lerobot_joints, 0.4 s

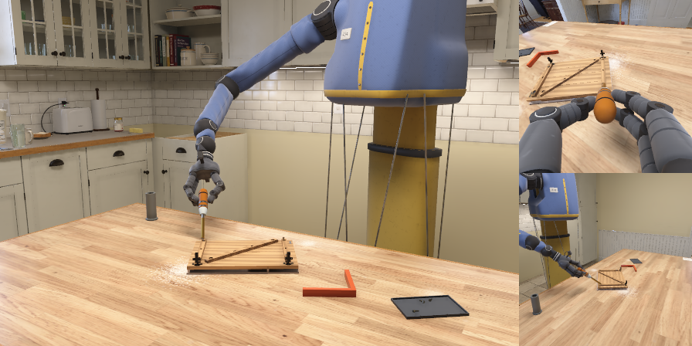R joints 43 50 -78 100 -18 -5 154, 746 -98 135, 40 70 -59, 79 -59 -16, 18, tips 0 -25 175, 15 18 177, -15 13 176. Torso joints 937. Base. Camera 1419 1311 523, -53 -83 -19, -84 54 0
{"j1.pos": 42.7, "j2.pos": 50.3, "j3.pos": -77.9, "j4.pos": 100.2, "j5.pos": -18.3, "j6.pos": -4.6, "j7.pos": 154.0, "grip.pos": 12, "thumb_x.pos": 0.0, "thumb_y.pos": -25.1, "thumb_z.pos": 174.7, "index_x.pos": 15.2, "index_y.pos": 18.3, "index_z.pos": 176.8, "middle_x.pos": -15.2, "middle_y.pos": 12.9, "middle_z.pos": 176.1, "t1.pos": 937.1, "forward.pos": 0.0, "left.pos": 0.0, "turn_left.pos": 0.0}

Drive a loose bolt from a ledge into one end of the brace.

{"j1.pos": 42.4, "j2.pos": 50.1, "j3.pos": -77.7, "j4.pos": 100.1, "j5.pos": -18.1, "j6.pos": -5.0, "j7.pos": 154.5, "grip.pos": 2, "thumb_x.pos": 0.0, "thumb_y.pos": -5.4, "thumb_z.pos": 166.8, "index_x.pos": 15.2, "index_y.pos": -4.3, "index_z.pos": 166.2, "middle_x.pos": -15.2, "middle_y.pos": 5.8, "middle_z.pos": 173.8, "t1.pos": 937.2, "forward.pos": 0.0, "left.pos": 0.0, "turn_left.pos": 0.0}
